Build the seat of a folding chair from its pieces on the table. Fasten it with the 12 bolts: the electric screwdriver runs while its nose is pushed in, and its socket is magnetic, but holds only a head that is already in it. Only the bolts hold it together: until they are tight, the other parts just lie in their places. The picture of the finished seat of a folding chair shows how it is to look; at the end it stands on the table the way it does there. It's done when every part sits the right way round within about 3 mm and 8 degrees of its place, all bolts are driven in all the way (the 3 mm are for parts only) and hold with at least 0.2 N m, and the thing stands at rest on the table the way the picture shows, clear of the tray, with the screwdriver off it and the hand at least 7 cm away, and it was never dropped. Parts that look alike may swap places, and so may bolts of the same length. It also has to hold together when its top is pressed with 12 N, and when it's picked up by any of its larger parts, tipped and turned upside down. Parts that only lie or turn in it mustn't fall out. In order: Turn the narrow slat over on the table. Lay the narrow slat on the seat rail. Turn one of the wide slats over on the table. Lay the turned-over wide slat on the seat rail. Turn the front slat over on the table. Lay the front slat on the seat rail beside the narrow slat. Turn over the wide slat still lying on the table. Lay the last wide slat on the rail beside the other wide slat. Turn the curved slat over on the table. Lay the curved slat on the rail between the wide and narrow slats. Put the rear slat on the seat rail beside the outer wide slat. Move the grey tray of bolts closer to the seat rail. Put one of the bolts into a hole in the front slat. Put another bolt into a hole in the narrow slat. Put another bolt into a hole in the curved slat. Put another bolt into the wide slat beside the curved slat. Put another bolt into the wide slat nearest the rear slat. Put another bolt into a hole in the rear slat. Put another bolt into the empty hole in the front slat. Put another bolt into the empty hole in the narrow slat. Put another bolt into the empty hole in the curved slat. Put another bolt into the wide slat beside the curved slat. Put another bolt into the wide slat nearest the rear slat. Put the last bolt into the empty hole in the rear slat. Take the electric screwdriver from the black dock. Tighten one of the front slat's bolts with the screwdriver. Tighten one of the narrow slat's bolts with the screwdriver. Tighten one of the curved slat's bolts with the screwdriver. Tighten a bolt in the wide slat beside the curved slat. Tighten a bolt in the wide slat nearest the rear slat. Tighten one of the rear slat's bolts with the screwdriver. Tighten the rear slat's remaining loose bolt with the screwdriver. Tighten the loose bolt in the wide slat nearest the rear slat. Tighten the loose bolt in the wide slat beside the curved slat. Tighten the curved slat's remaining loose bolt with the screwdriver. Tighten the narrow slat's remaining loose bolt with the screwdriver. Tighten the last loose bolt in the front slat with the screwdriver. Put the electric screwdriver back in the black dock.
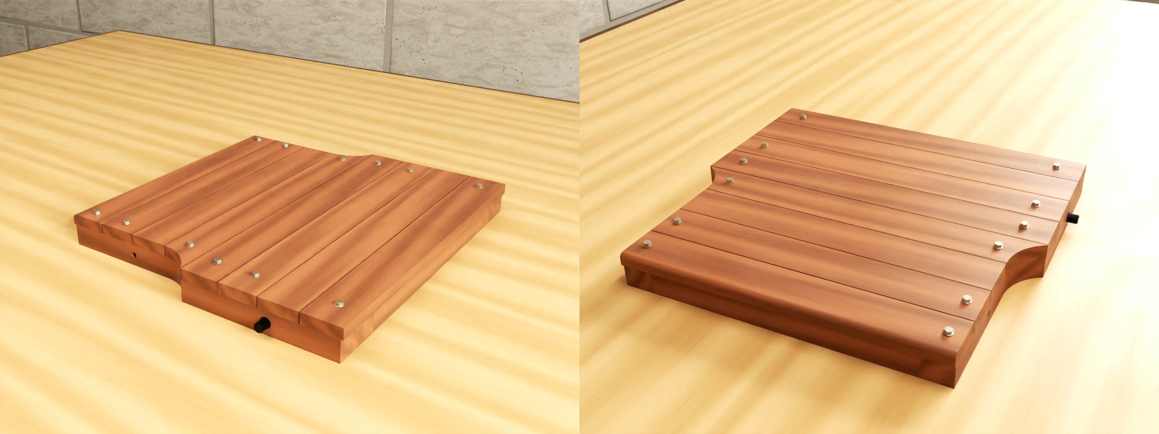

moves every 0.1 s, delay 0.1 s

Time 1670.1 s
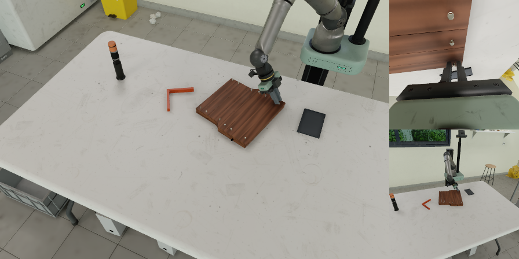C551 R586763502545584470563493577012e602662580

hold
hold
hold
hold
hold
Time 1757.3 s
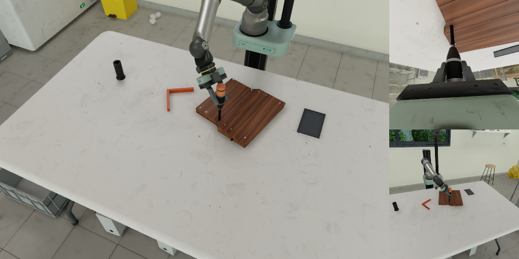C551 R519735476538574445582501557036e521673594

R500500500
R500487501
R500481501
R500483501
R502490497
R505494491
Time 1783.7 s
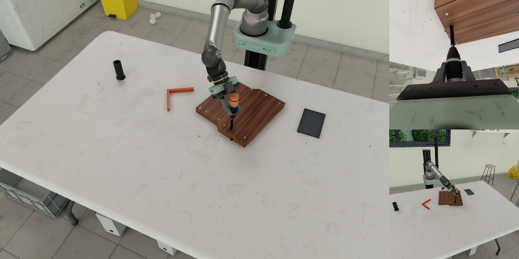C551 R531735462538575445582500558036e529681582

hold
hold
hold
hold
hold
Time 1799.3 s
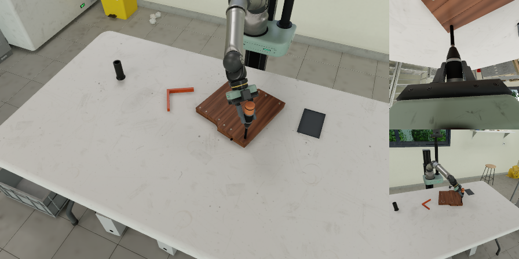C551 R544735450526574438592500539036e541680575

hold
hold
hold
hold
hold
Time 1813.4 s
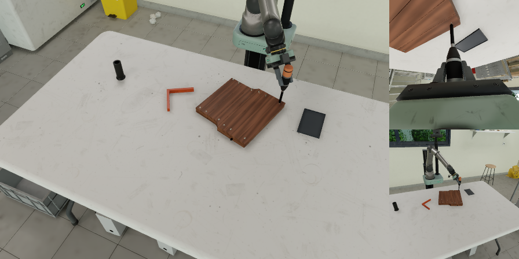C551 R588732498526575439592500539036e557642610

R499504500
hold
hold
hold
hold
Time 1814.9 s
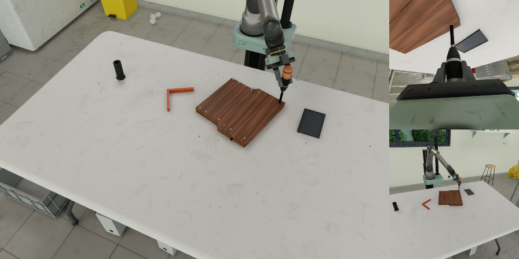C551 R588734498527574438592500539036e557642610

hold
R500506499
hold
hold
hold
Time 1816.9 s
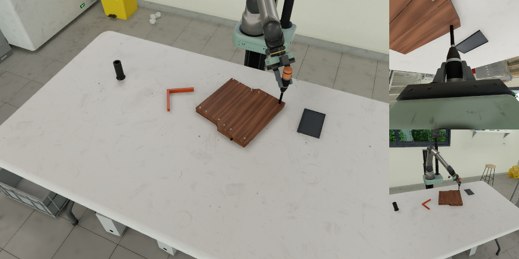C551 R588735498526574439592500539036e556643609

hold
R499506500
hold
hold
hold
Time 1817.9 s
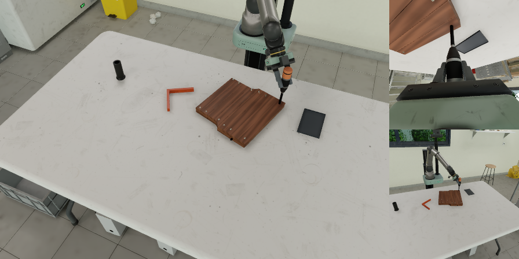C551 R588735498526574439592500539036e556643609

hold
R499506500
hold
hold
R500506499
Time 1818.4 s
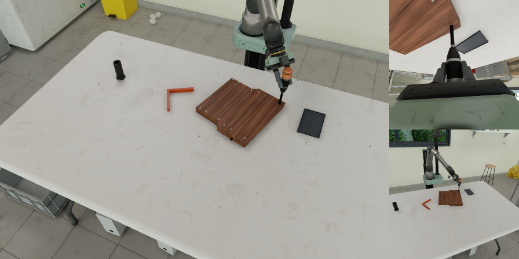C551 R588735498526574438592500539036e555643609

hold
hold
hold
R499506499
hold
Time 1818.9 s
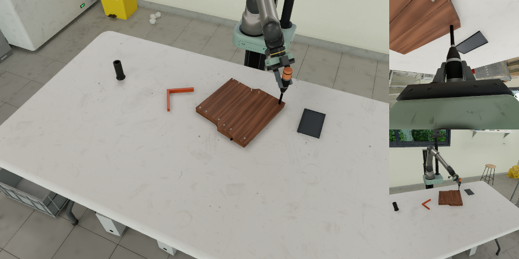C551 R588735498527574439592500540036e555643609

hold
hold
hold
hold
R500507499
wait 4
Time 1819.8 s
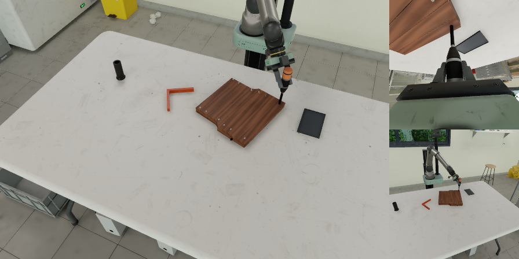C551 R588735498526574439592500539036e556643609

hold
hold
Re493503496
hold
R499506499
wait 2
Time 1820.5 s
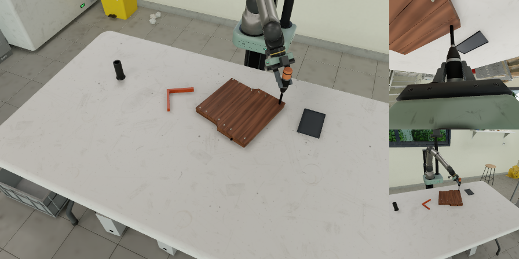C551 R588735498526574439592500539036e554643608

hold
hold
hold
hold
hold
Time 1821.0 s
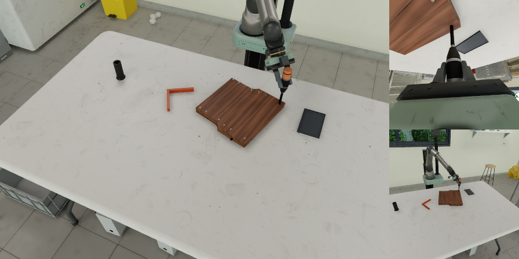C551 R588735498526574439592500539036e554643608

hold
hold
hold
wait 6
R500502499
R500490499
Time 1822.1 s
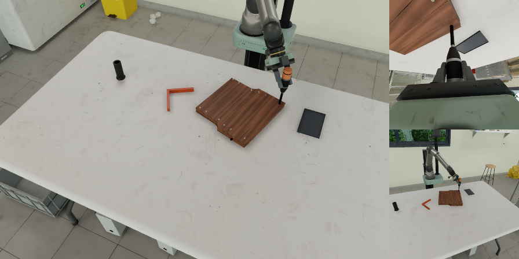C551 R588735498526574439592500539036e554643608

R501482499
R501483499
R499489502500499500500
R493494506500497500500
R486496512500494500500
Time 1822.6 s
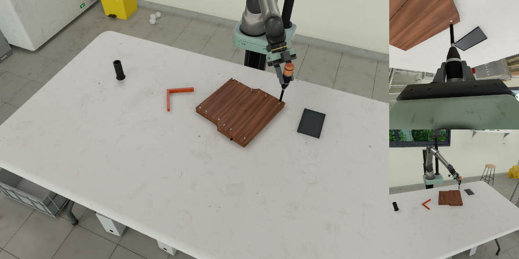C551 R588729498526575439592500540036e555641612

R480497519500491500500
R477498523500490500500
R478497522500490500500
R483499518500492499500
R490503511500495499500
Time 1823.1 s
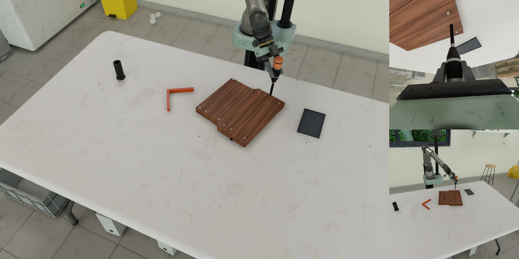C551 R578728508535575444585501553036e542642620

R496505505
hold
R499500501
hold
hold
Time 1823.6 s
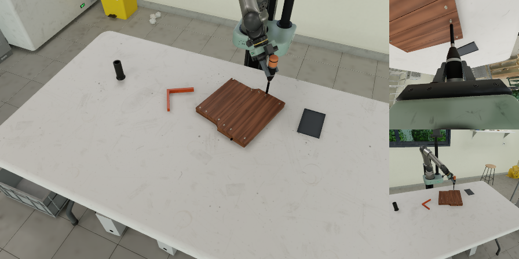C551 R575729511538575445582500557036e537643622

hold
hold
hold
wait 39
R500500500
R499502500
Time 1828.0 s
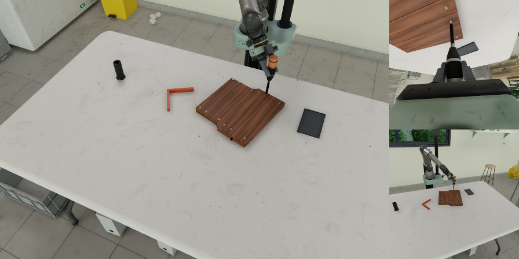C551 R575729511538575445582500557036e537643622

R498503501
R498504501
R499504501
R499503500
R500501500
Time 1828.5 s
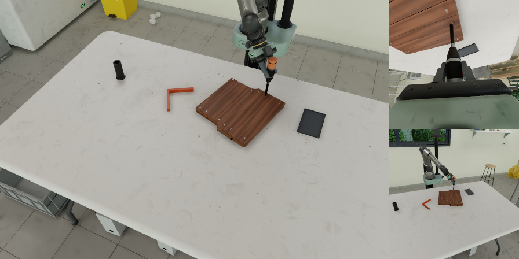C551 R575732511538575445582500557036e536644621

R500501499
R501501499
R500501500
R499503501
R499504501
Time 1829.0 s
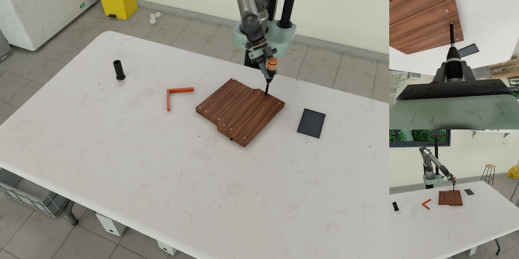C551 R575732511538575445582500557036e536644620

R500504501
hold
hold
hold
hold
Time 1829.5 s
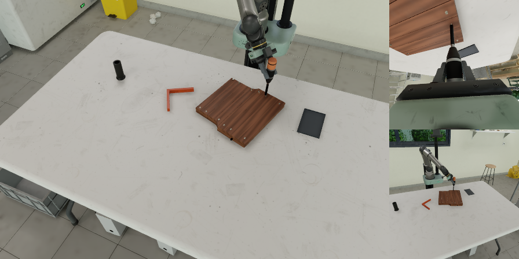C551 R575733511538575446582499557036e535645620

R499503499499500501500
hold
hold
R499503500
R499503500
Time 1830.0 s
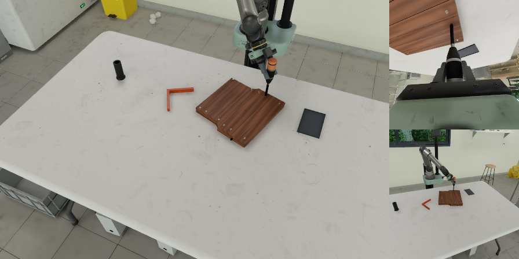C551 R575733511538574445582500557036e535645620

R499504500
R499505500
R500505500
hold
R499504500
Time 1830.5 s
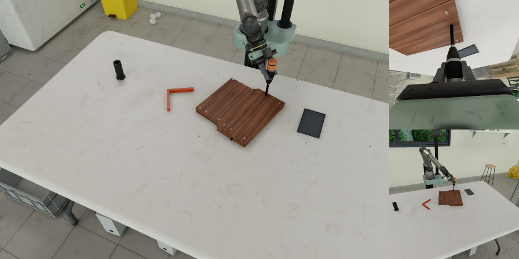C551 R575734511539574445582499557036e534645620

R499505500
hold
R500505500
hold
hold
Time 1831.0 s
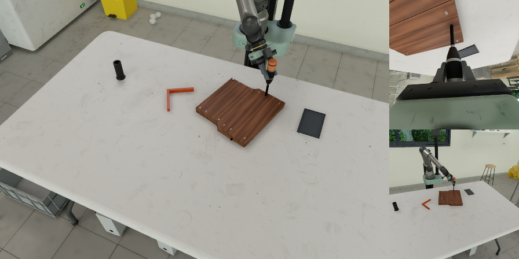C551 R575734511538574445582500557036e534645620

hold
hold
hold
hold
hold
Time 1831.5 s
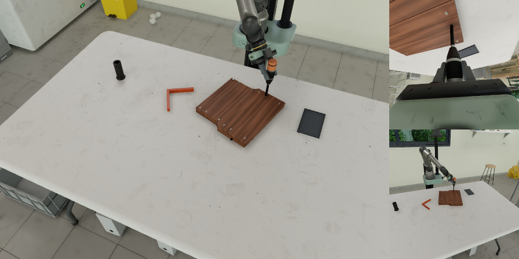C551 R575734511538574445582500557036e534645620

Re495504498
hold
hold
hold
R500504500
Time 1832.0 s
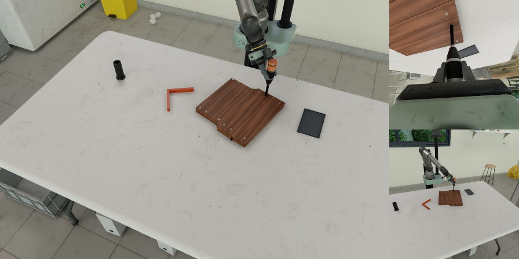C551 R575734511538574445582500557036e533646620

R500505500
hold
hold
R499505499
hold
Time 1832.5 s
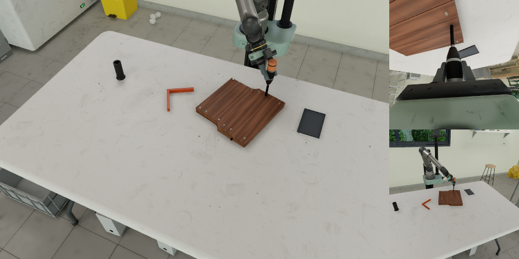C551 R575735511538574445582500557036e533646620

R500506500
R500505500
hold
hold
R499506500
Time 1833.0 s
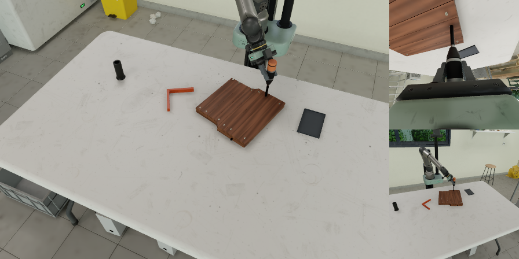C551 R575735511538574445582500557036e533646619

hold
R500505499
R500505499
hold
hold
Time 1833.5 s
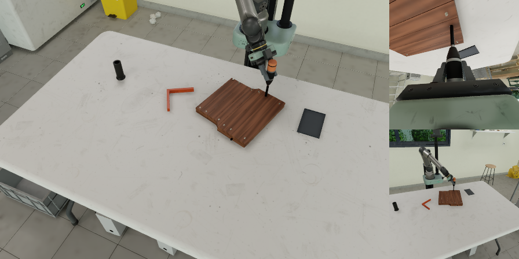C551 R575735511538574445582500557036e533646619

hold
R499505500
hold
hold
hold
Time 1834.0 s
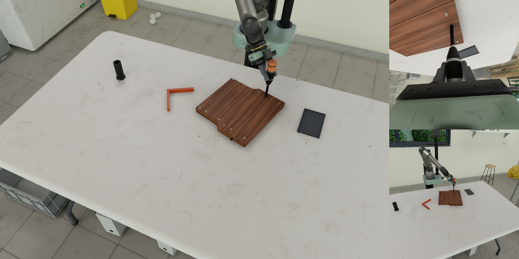C551 R575735511538574445582500557036e532647619

hold
R500505499
hold
hold
hold
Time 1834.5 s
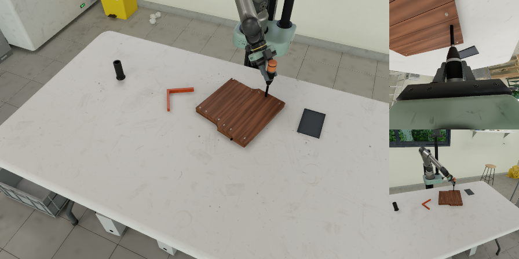C551 R575735511539574446582500558036e532647619

hold
hold
R499505500
hold
Re495504498
hold
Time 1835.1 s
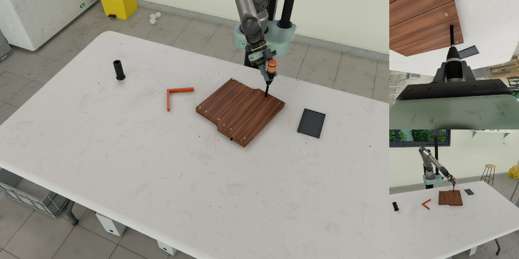C551 R575735511538574445582500557036e532647619

hold
hold
hold
hold
hold
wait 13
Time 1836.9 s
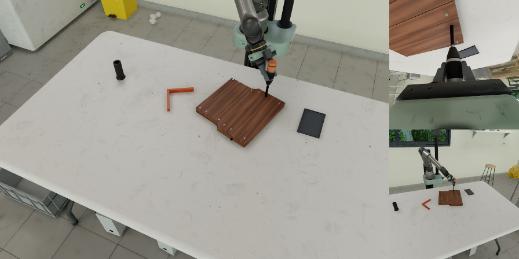C551 R575735511538574445582500557036e531647619

R500498499
R499486499
R499480499
R500483500
R498490503
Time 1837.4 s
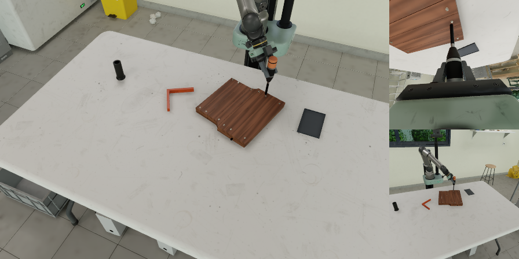C551 R575730511538575445582500557036e533645621

R493494508
R488495512
R485496514
R487499512
R493503507
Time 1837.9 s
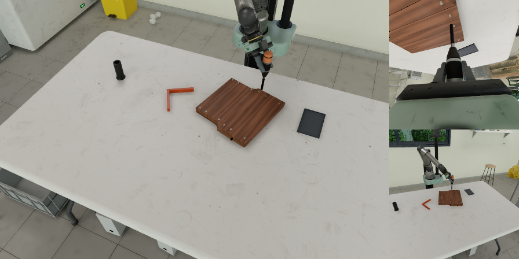C551 R569727516538575445582500557036e532644628

R498505503
hold
hold
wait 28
R499500500
R499503501
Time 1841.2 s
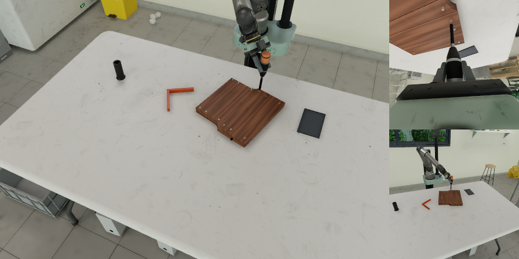C551 R568729517538575445582500557036e530644629

R498505502
R498505502
R499503502
R500502501
R500502501
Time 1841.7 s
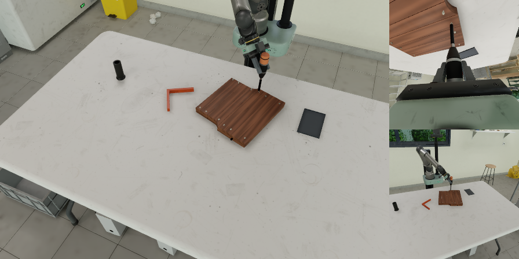C551 R568731518538575445582500557036e529645629

R500502500
R500502500
R500502500
R500503500
R500504500
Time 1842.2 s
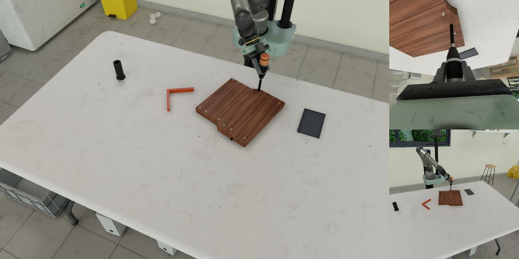C551 R568732518538574445582500557036e528645628

R500504500
R500504500
hold
hold
hold
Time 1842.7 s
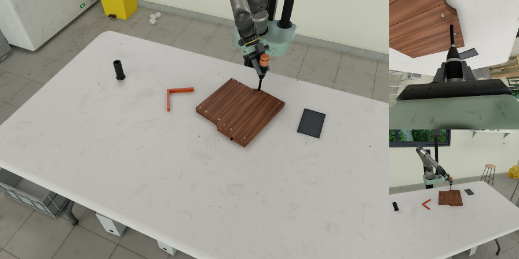C551 R568733518538574445582500557036e528646628

hold
hold
hold
hold
R499503501
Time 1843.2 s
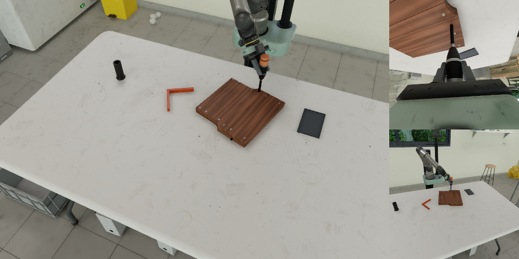C551 R568733518538574445582500557036e528646628

R499505501
hold
R500504500
R500505500
hold
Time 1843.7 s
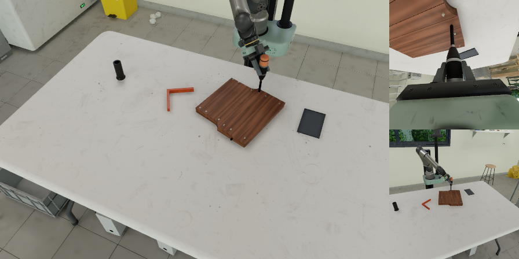C551 R568734518539574445582500557036e527647627

R500504500
hold
R500505500
R500505500
hold
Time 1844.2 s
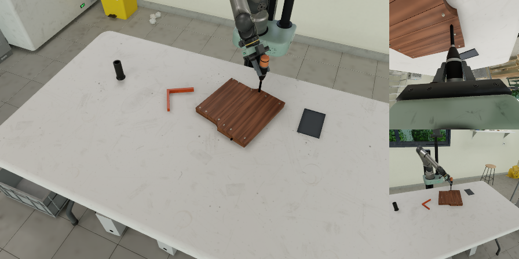C551 R568734518538574445582500557036e528646627

hold
hold
hold
hold
hold
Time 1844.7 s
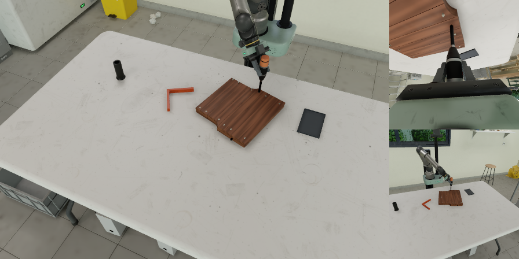C551 R568734518538574445582500557036e528646627

R500504500
hold
hold
hold
R500504500
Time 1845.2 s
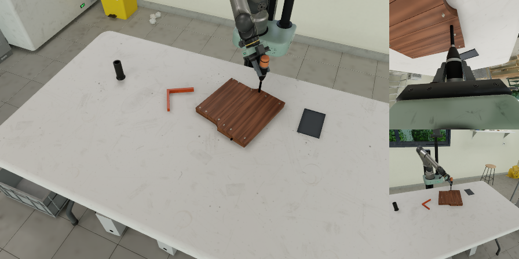C551 R568734518538574445582500557036e528646627

R500505500
hold
R500505500
hold
hold
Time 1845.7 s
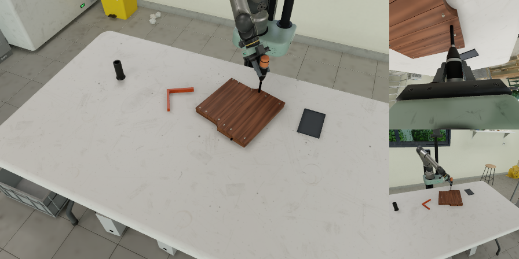C551 R568735518538574445582500557036e528646627

R500505500
hold
hold
R500505500
hold
